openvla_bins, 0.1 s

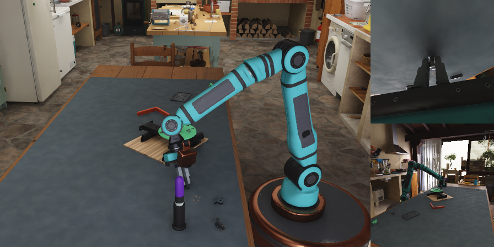R -1 226 1454, 23 97 -2, 87 -20 44, 13. Base. Camera 846, 1 -90 -43

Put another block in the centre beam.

128 128 128 138 125 134 25 128 128 128
